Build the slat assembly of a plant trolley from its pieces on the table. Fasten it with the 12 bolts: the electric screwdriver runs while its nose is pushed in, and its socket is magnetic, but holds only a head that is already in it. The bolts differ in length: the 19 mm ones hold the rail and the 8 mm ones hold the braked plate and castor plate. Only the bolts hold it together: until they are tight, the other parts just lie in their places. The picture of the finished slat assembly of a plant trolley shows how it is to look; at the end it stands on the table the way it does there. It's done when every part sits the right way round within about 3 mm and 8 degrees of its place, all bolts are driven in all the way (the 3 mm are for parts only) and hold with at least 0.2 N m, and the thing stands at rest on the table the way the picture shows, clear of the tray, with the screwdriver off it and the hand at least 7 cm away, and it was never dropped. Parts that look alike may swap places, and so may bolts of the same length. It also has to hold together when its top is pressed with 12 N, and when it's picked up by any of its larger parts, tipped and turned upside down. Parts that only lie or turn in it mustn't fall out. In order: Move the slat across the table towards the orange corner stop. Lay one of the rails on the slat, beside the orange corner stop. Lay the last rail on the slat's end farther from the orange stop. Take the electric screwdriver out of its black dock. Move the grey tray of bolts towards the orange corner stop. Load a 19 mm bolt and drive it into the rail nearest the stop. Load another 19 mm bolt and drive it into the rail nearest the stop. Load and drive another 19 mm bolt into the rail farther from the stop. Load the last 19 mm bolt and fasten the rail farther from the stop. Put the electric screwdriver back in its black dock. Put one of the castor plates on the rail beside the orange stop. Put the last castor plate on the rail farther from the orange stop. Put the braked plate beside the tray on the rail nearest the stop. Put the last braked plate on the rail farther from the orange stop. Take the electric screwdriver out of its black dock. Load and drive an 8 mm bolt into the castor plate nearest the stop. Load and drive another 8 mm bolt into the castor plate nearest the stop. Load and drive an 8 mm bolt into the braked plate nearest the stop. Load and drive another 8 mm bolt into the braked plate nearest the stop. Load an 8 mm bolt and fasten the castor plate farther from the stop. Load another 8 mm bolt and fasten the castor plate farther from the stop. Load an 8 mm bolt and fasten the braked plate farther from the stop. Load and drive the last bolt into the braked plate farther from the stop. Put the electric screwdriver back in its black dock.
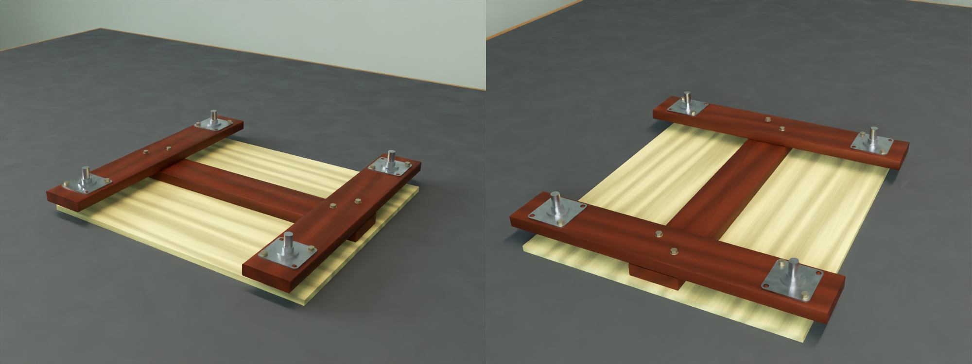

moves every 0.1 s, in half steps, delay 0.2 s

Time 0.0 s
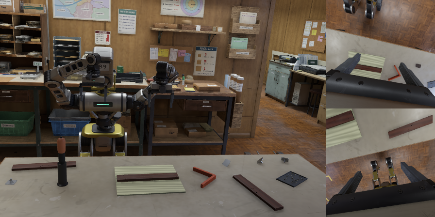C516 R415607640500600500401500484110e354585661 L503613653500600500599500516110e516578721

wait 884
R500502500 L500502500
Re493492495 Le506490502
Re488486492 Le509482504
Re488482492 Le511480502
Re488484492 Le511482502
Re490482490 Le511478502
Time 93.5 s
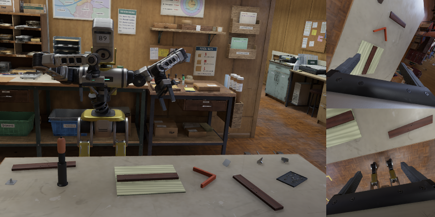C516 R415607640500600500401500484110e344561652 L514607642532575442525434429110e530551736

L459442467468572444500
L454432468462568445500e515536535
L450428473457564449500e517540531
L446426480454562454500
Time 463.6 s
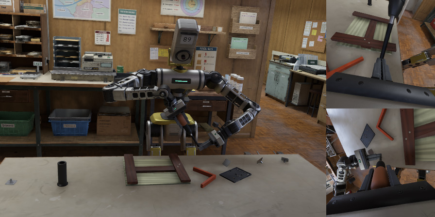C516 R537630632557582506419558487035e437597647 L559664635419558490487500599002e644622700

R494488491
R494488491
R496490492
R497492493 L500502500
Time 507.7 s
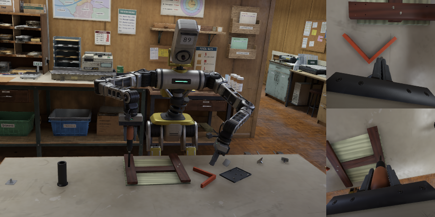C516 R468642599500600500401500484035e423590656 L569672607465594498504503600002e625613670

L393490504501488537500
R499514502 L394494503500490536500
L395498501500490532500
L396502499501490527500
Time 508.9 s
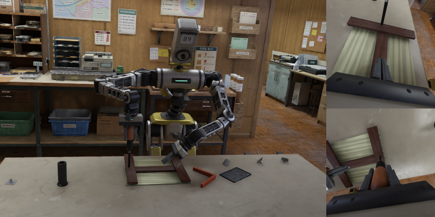C516 R468643599500600499401500484035e423589656 L510675609426567491488500599002e598629668

L500518500
R499514502 L501514498
L498508499
L498504499
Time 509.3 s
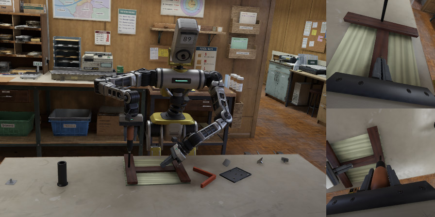C516 R468643599500600499401500484035e423589657 L509680610426567491488500599002e594630669

hold
hold
hold
R500514500
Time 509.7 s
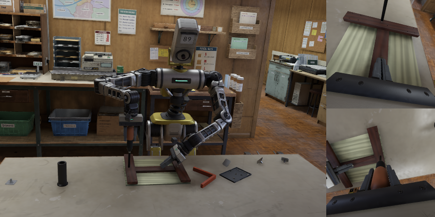C516 R468643599500600499401500484035e423589657 L508681610426567491488500599002e594631669

hold
hold
R500514500
hold
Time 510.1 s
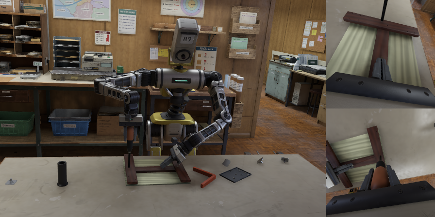C516 R468643599500600499401500484035e423589656 L508681610426566491488500599002e594631669

hold
hold
hold
R497514501
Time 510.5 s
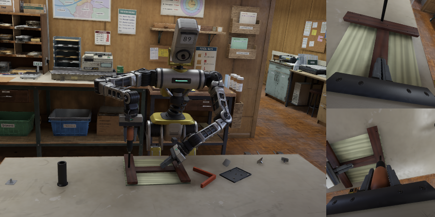C516 R468643599500600499401500484035e423589656 L508681610426566491488500599002e594631669

hold
hold
R499514502
hold
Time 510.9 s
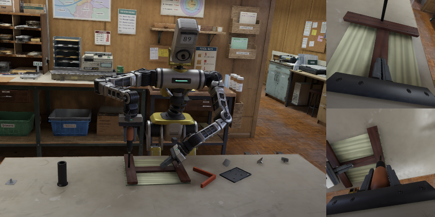C516 R468643599501600499401501484035e423589657 L508681610426566491488500599002e594631669

hold
hold
hold
hold
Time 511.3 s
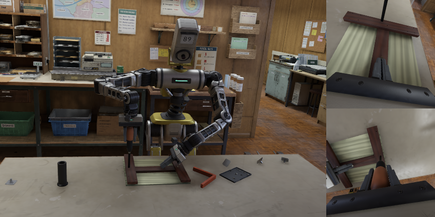C516 R468643599501600499401500484035e423589657 L508681610426566491488500599002e594631669

hold
R500514500
hold
hold
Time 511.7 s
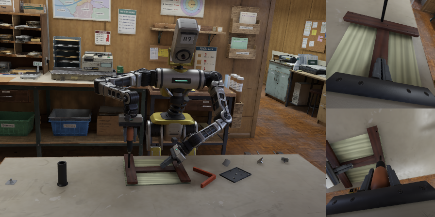C516 R468643599501600499401500484035e423589657 L508681610426567491488500599002e594631669

hold
hold
hold
hold
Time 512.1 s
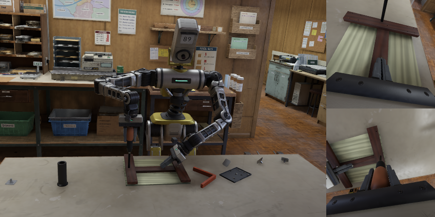C516 R468644599500600499401500484035e423589656 L508681610426567491488500599002e594631669

hold
hold
R500512500
hold
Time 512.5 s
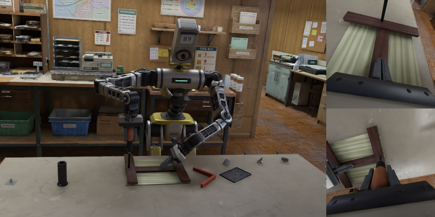C516 R468644599500600499401500484035e423589656 L508681610426567491488500599002e594631669

hold
hold
hold
hold
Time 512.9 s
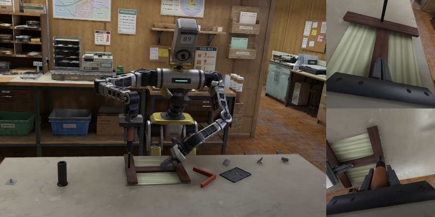C516 R468644599500600499401500483035e423589656 L508681610426567491488500599002e594631669

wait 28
R500508500
R499504502
R499496502
R502486501
